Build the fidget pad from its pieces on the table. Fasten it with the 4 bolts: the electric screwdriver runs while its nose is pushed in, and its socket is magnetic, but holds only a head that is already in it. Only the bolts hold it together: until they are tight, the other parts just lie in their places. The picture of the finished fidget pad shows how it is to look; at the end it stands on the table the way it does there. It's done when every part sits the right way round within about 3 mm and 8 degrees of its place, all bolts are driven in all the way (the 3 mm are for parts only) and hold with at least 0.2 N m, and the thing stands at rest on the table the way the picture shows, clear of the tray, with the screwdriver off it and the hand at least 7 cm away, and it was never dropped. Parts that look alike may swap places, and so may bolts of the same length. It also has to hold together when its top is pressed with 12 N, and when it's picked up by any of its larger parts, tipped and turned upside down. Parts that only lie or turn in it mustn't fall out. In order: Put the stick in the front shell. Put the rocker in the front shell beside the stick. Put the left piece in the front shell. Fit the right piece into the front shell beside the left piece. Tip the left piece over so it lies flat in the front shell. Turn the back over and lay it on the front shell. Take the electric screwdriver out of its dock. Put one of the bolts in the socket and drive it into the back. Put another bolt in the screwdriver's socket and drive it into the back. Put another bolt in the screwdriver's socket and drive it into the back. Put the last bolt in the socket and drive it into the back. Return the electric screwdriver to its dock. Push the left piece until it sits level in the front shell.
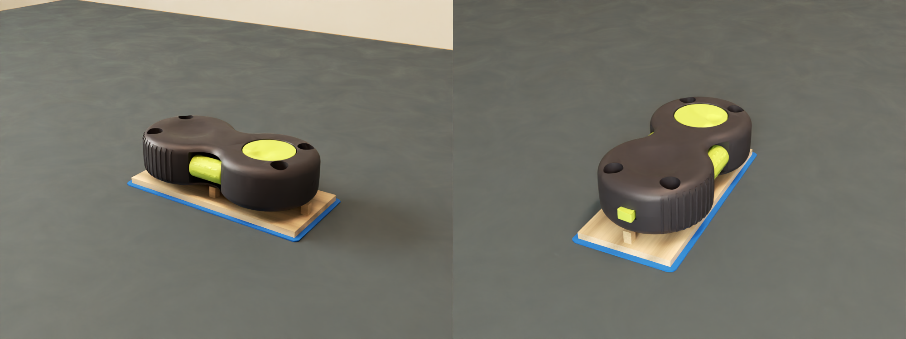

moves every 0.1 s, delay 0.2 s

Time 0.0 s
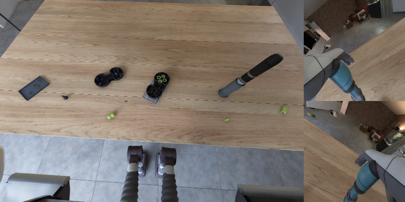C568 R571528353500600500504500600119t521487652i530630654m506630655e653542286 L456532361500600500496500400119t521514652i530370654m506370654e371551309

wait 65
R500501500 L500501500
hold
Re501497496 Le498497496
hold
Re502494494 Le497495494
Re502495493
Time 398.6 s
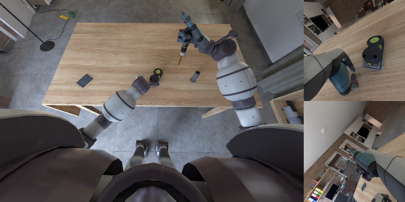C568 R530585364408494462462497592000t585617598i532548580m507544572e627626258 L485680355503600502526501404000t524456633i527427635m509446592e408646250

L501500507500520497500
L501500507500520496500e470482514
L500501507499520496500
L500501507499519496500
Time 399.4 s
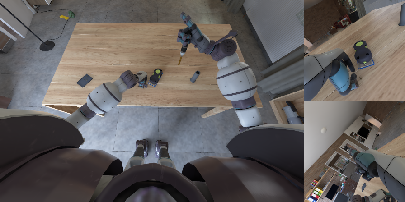C568 R530585364408494462462497592000t585617598i532548580m507544572e627626258 L487680360509600498472501404000t524456633i527427635m509446592e388633260

L500501504499509498500
L501500502500506498500
hold
hold
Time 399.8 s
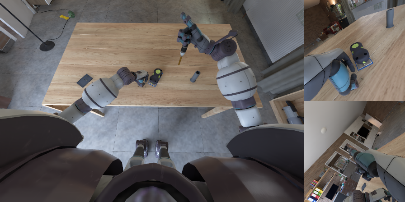C568 R530585364408494462462497592000t585617598i532548580m507544572e627626258 L487680362511599496456501410000t524456633i527427635m509446592e382628266

hold
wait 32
L500500499
L500500496500502500500
L501501494500505500500
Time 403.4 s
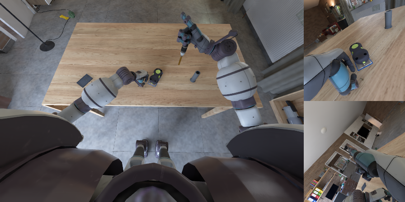C568 R530585364408494462462497592000t585617598i532548580m507544572e627626258 L487680362512599496455502411000t524456633i527427635m509446592e381627266

L501502492500507500500
L502504491499508500500
L502505490499508500500
L501505492500506500500
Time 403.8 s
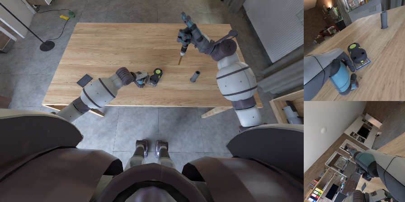C568 R530585364408494462462497592000t585617598i532548580m507544572e627626258 L488681360512599496450502414000t524456633i527427635m509446592e380626266

L500504496
L500503498500501500500
hold
hold
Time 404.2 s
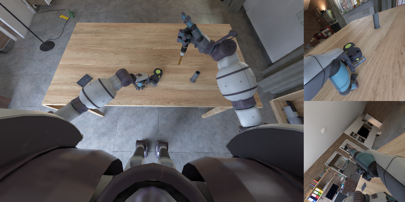C568 R530585364408494462462497592000t585617598i532548580m507544572e627626258 L488683357511599494443502418000t524456633i527427635m509446592e378624267

hold
hold
Rt493503499i500500497
Rt493504499i500500497 L501500500
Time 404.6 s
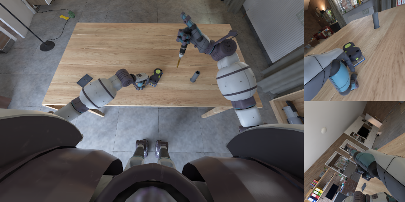C568 R529585364408494462462497592000t585617598i532549579m507545572e627626258 L488683357511599494442502418000t524456633i527427635m509446592e378624267

Rt493504499i500501497 L501501500
Rt494503499i500501495 L502503500500501499500
L502503500
Rt497501499i500503495 L500500499500500500500
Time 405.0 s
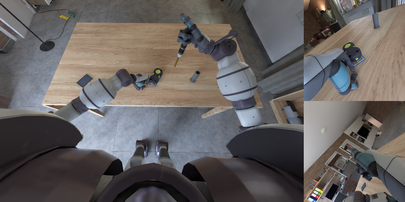C568 R530585364408494462462497592000t577621597i532548576m507546569e627626258 L488683357511599494442502418000t524456633i527427635m509446592e378624267

Rt498500499
Ri500502499
Rt499500500 L501499501
Ri500502499 L501500500
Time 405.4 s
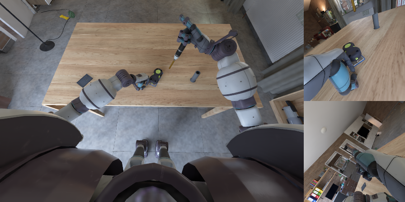C568 R530585364408494462462497592000t572623596i532549574m507545570e628626258 L488683357512599495442502418000t524456633i527427635m509446592e378624266

Rm500502499
Rt499500500i500502499m500502499
hold
R501500500500500501500i500502499m500502499 L501501501t500499500
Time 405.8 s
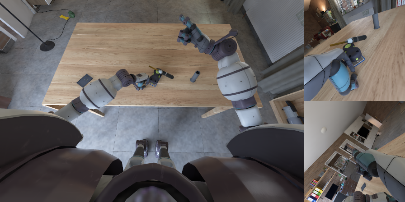C568 R530585364408494462462497592000t571623596i532551572m507548568e628626258 L489683357512599495442503418000t524456633i527428635m509446592e378624266

Rm500502499 L501502500499501500500t500495500i500503500
Ri500502499m500502499 Lt500494500i500505500
Rm500502499
Ri500502499m500502500 L500500501t500496500i501505500
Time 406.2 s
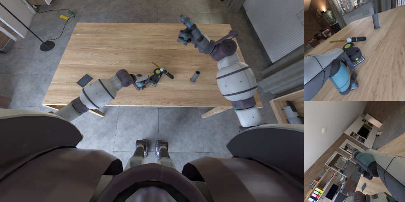C568 R530585364408494462462497592000t571623596i532553571m507551567e627627258 L489683357512599495442503418000t524455633i527428635m509446592e378624266

Rm500502500 Lt500499499i500501499
R500500500i501502499m500502500 Lt501497498i501503498m500500497
Rm500502499 Lt501496498i501504498m500501496
Ri500502499m500502499 Lm500500496
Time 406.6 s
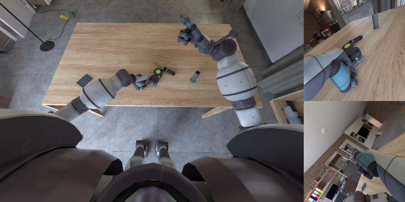C568 R530585364408494462462496592000t571623596i532556570m507554566e627627258 L489684357512599494442502419000t524450634i528433635m509446592e378624267

Ri500502499 L501499500m500500496
L501498500t500497498m500500496
Rm500502499 L501495500t500496498i500502499m500500496
L500493500m500500496
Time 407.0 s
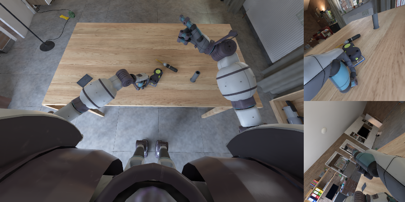C568 R530585364408494462462497592000t571623596i533557570m507554566e627627258 L489684357512599494442502419000t525449633i528435634m509446587e378624267

L500493500m500500496
L500494500i500503499m500500496
Lm500499497
Lm500499498
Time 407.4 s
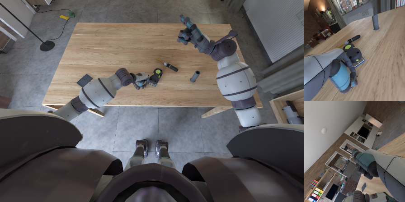C568 R530585364408494462462496592000t571623596i533557570m507555566e627627258 L489681357512599494442502419000t524449633i528435634m509446582e378624267

L500500500m500499499
Lm500499499
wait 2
Lt500498498i500501499m500501502
Lt500503499i499496500m500502508
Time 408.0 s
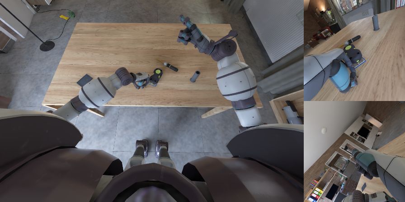C568 R530585364408494462462496592000t571623596i533557570m507555566e627627258 L489680357512599494442502419000t524449633i528435634m509444579e377624268

Lt500506500i499492501m500501509
Lt500507501
Lm500500503
Lm500500506
hold
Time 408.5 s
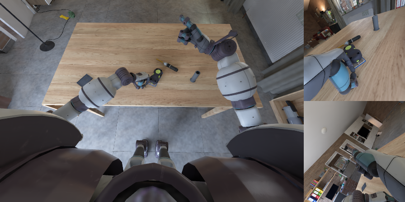C568 R530585364408494462462496592000t571623596i533557570m507555566e627627258 L489680357512599494442502419000t524454633i527429635m509446587e377624268

hold
hold
hold
hold
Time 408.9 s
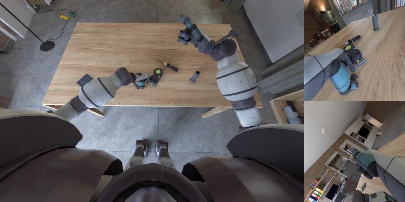C568 R530585364408494462462496592000t571623596i533557570m507555566e627627258 L489680357512599494442502419000t524456633i527427635m509446593e377624268

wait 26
L500500501500502501500
L499501502501505501500
L499501503502509501500
L499501503502512501500
L500500505503515501500
L500501505503517501500
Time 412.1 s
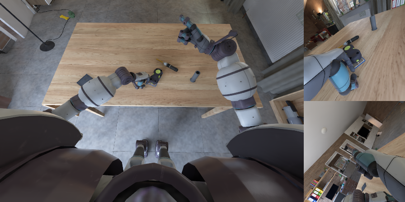C568 R530585364408494462462496592000t571623596i533557570m507555566e627627258 L489681358510599495435502424000t524456633i527427635m509446593e376621271

L500502505503518501500
L500502504503518501500i500499500
L499503504502518501500
L499503505502518502500
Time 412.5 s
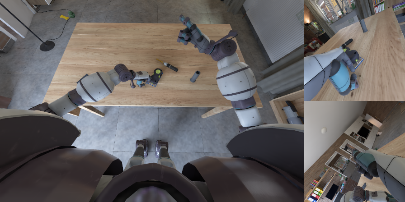C568 R530585364408494462462496592000t571623596i533557570m507555566e627627258 L488681360508600497421505439000t524456633i527428635m509446593e374617277

L499502505502516502500
L500502504502513502500
L500502503501509502500
L501502501500506502500
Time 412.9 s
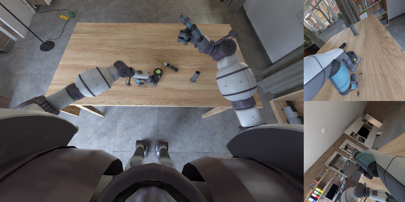C568 R530585364408494462462497592000t571623596i533557571m507555566e627627258 L488681362506600500408506461000t524457633i527428635m509446593e373612283

hold
hold
hold
hold
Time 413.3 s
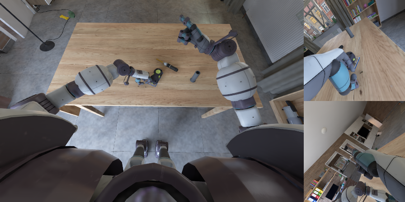C568 R530585364408494462462497592000t571623596i533557570m507555566e627627258 L487681362506600502405506470000t524457633i527428635m509446593e373611285

hold
hold
L501501501
Li499499501
hold
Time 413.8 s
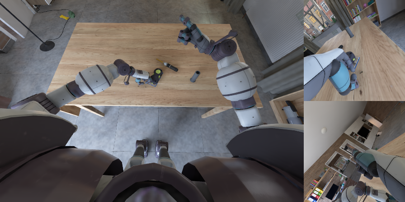C568 R530585364408494462462496592000t571623596i533557570m507555566e627627258 L487681362505600501405505470000t524457633i527428635m509446593e374611285

hold
Li500499500
hold
hold
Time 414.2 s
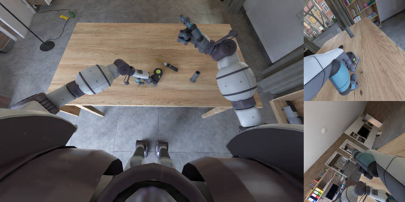C568 R530585364408494462462496592000t571623596i533557570m507555566e627627258 L487681363506600501405506470000t524457633i527428635m509446593e374611286

hold
hold
hold
hold
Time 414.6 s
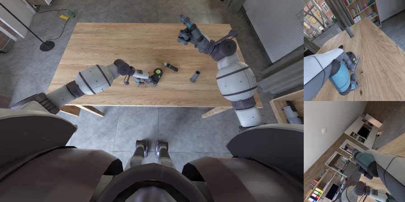C568 R530585364408494462462496592000t571623596i533557570m507555566e627627258 L487681363505600501405506470000t524457633i527428635m509446593e374611285

hold
hold
hold
hold
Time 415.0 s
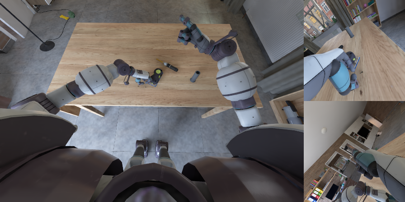C568 R530585364408494462462496592000t571623596i533557570m507555566e627627258 L487681362506600501405506470000t524457633i527428635m509446593e373611285

hold
hold
hold
hold
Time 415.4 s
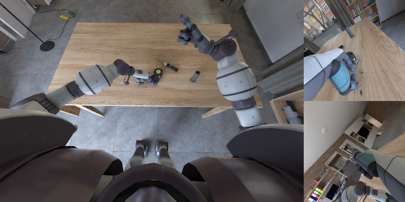C568 R530585364408494462462496592000t571623596i533557571m507555566e627627258 L487681363506600501405506470000t524457633i527428635m509446593e373611285

hold
hold
hold
hold
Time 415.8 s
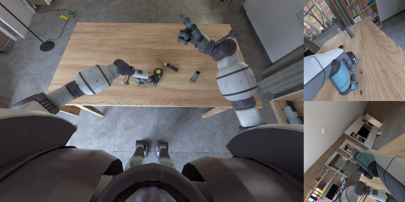C568 R530585364408494462462496592000t571623596i533557570m507555566e627627258 L487681363505600501405506470000t524457633i527428635m509446593e374611285

hold
hold
hold
hold
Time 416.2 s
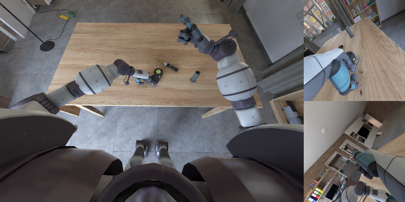C568 R530585364408494462462496592000t571623596i533557571m507555566e627627258 L487681362506600501405506470000t524457633i527428635m509446593e374611285

hold
hold
L501501499
L502501496499498501500
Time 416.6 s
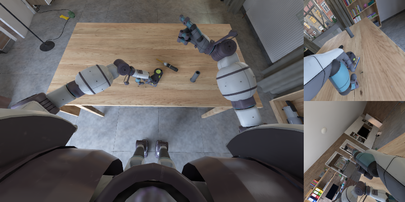C568 R530585364408494462462496592000t571623596i533557570m507555566e627627258 L487681362506600501405506470000t524457633i527428635m509446593e374611285

L503504492499495501500
L504505489500493501500
L504507487500493501500
L504508490500494501500
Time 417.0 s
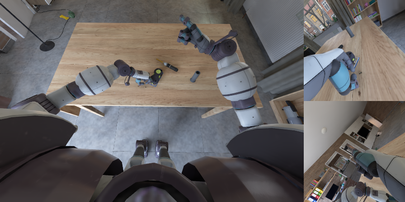C568 R530585364408494462462496592000t571623596i533557570m507555566e627627258 L488682361505600501406505467000t524457633i527428635m509446593e373611284

L503508494
L502507498499498501500
L501505501
hold
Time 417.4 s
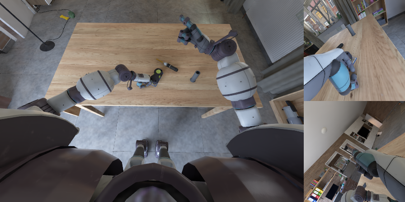C568 R530585364408494462462496592000t571623596i533557571m507555566e627627258 L489684357506600502409506459000t524457633i527428635m509446593e373614280

hold
hold
L501501501500500501500
hold
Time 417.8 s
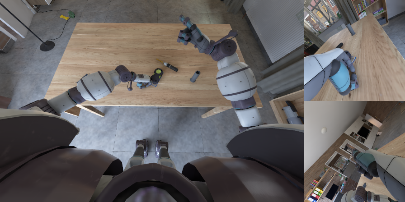C568 R530585364408494462462496592000t571623596i533557570m507555566e627627258 L490685357506600501409506459000t524457633i527428635m509446593e373614280

hold
hold
hold
hold
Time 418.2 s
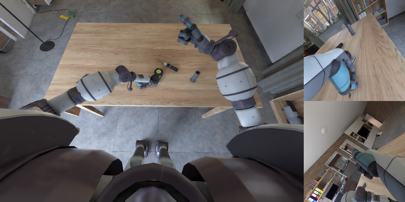C568 R530585364408494462462496592000t571623596i533557570m507555566e627627258 L490685357506600502409506459000t524457633i527428635m509446593e373614279

L500500501500500500500
L500500501500500501500
hold
hold
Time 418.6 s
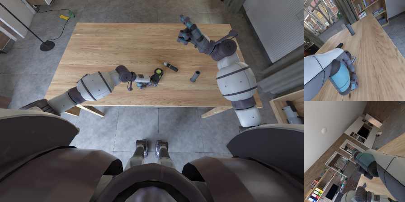C568 R530585364408494462462496592000t571623596i533557570m507555566e627627258 L490685357506600502409506459000t524457633i527428635m509446593e373614279

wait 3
L500501500499500501500
L499501500498499501500i499498501
L497502499
L495502499
